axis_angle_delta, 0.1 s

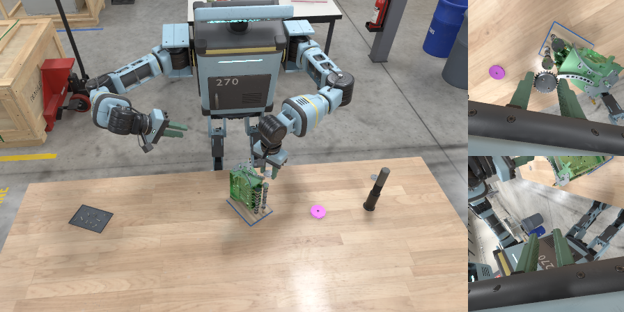R 445 -232 398, -27 82 -51, 3 -52 -85, 24. L 529 63 249, 0 1 -100, -69 -72 -1, 37. Base. Camera 1338 -128 1191, -69 6 -72, 9 100 0

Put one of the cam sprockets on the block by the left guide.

right position: 0.0 0.0 0.0; rotation: -0.35 0.79 0.51 0.2
left position: 0.4 -0.6 -1.6; rotation: -0.14 -0.11 0.98 2.8; gripper: 2.7
base: 0.0 0.0 0.0
